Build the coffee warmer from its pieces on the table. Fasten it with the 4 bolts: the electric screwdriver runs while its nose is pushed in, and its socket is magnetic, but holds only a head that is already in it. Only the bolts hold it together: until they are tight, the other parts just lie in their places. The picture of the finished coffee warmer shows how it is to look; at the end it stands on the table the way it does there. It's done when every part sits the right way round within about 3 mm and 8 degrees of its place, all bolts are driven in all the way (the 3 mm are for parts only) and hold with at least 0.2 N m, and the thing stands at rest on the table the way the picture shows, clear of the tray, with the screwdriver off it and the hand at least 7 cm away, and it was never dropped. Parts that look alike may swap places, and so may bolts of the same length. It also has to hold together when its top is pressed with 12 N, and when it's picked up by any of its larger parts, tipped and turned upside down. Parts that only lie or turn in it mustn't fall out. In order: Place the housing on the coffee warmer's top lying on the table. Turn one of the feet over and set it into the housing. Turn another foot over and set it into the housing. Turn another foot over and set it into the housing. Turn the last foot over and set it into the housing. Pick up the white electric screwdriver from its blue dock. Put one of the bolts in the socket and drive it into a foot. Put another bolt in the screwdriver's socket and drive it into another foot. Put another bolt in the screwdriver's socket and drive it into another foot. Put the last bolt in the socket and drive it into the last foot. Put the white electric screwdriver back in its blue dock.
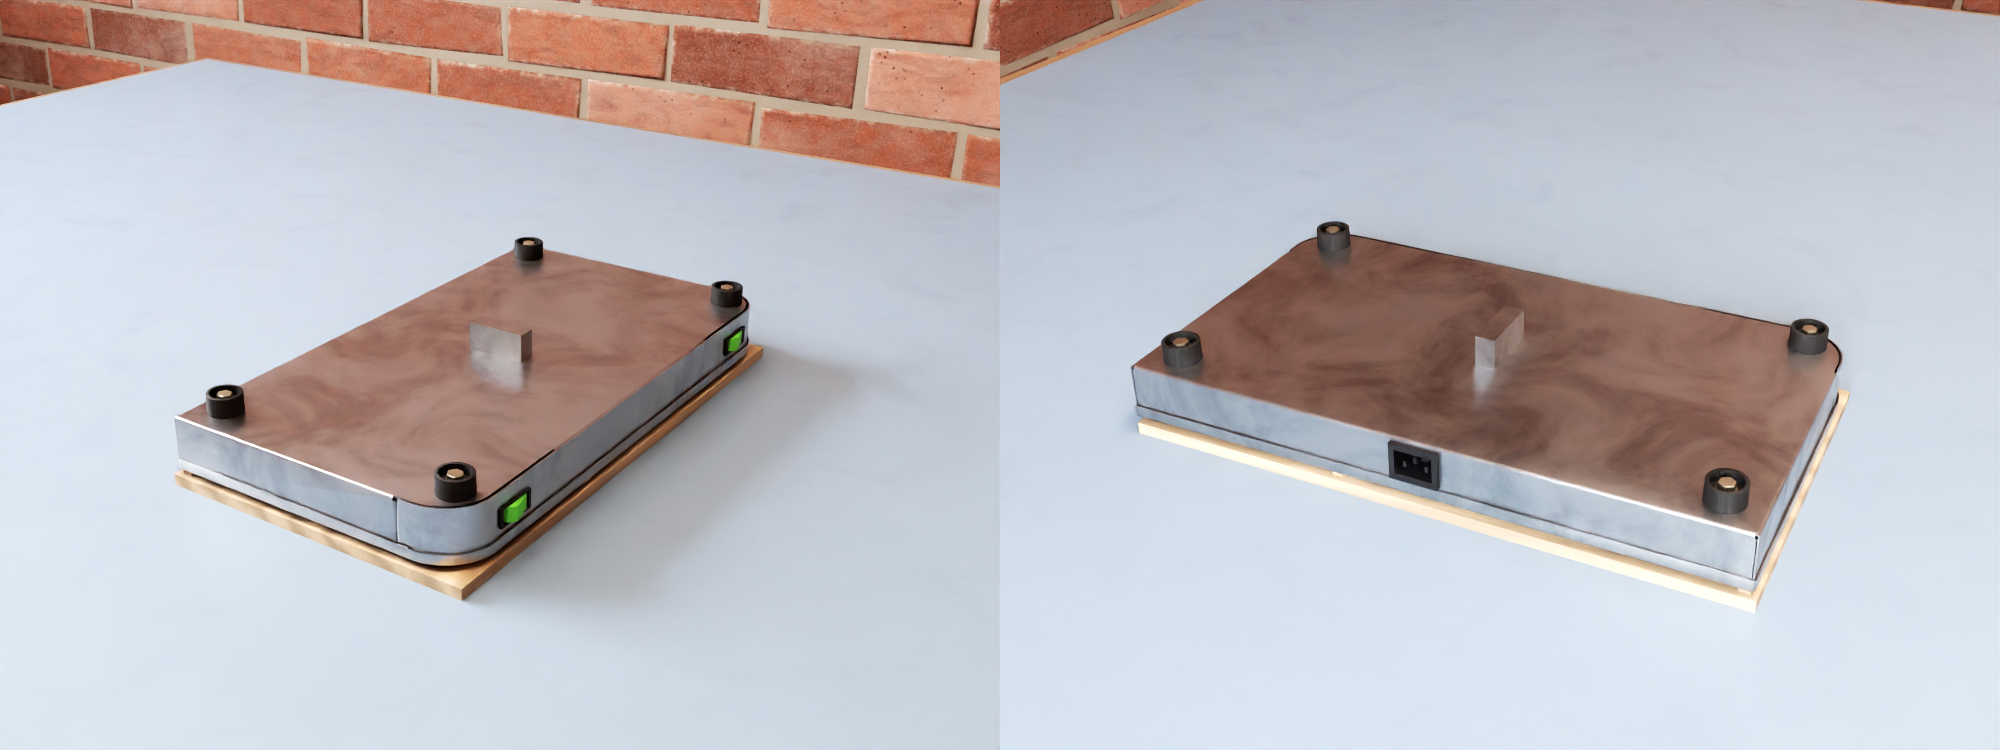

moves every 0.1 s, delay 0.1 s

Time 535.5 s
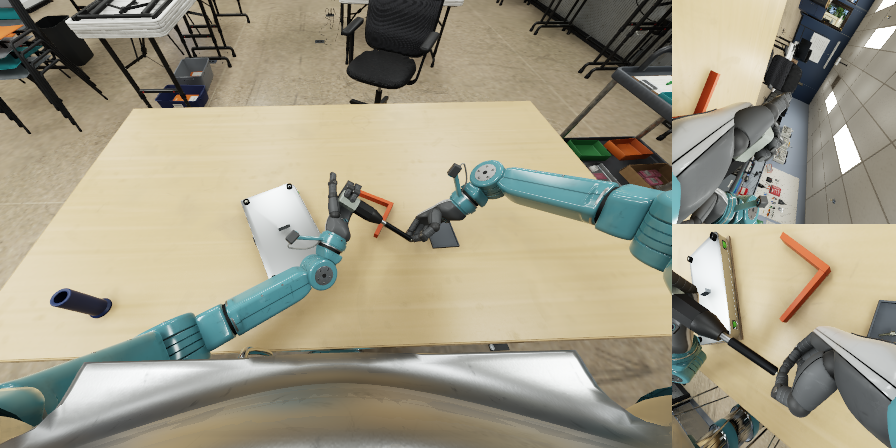C558 R548631315438521425475586545000t518538606i519551608m507545562e611564283 L514597337547421538488451414000t566406580i521461575m505463573e435609256 E499558

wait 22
Rt501509495
hold
hold
hold
hold
hold
hold
hold
hold
hold
hold
Rt501508496
Rt501504498i501496497
Rt500499500i500501500
hold
Rt500498500i500502500
Rt500497500i500503500
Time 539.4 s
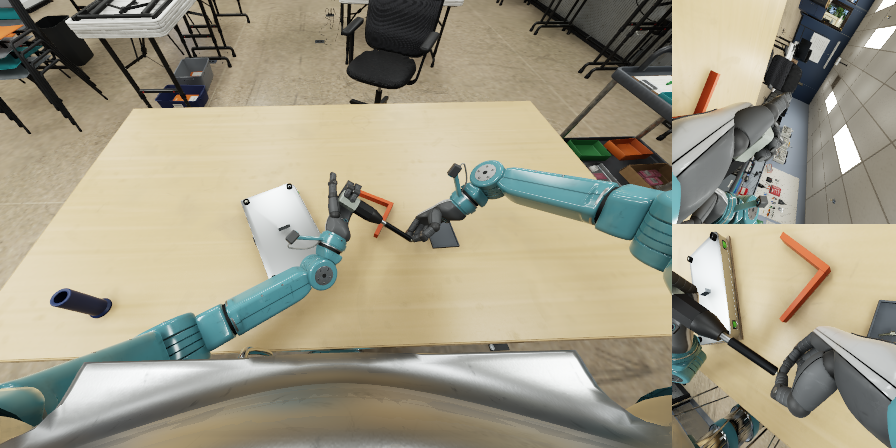C558 R548631315438521425475586545000t518538606i519552608m507545562e611564283 L514597337547421538488451414000t566406580i521461575m505463573e435609256 E499558

Rt500495500i499504500
Ri499508500m500499505
Rt500498500i499506500m500499506
Rm500501507
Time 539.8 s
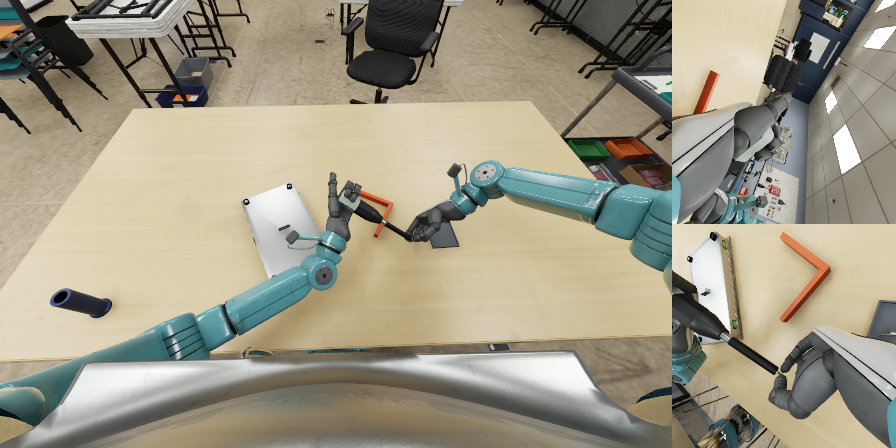C558 R548631315438521425475586545003t518533606i518558608m507544565e611564283 L514597337547421538488451414000t566406580i521461575m505463573e435609256 E499558

Rm500500506
R500501500m500500505 L499499501
R501501500m500499504 L497498501
R504501501 L494497502
